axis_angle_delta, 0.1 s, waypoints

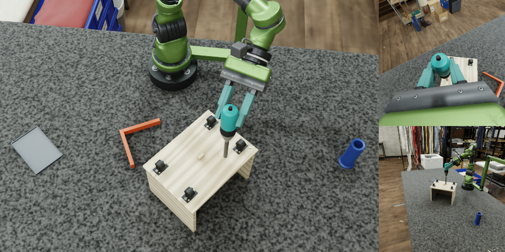R 416 205 383, 76 -26 -59, -33 -94 -1, 37. Camera 894 192 1108, -52 -8 -85, -13 99 -1

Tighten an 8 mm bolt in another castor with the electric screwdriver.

position: 1.8 -1.4 -0.1; rotation: -0.75 -0.29 0.60 0.4; gripper: 2.7
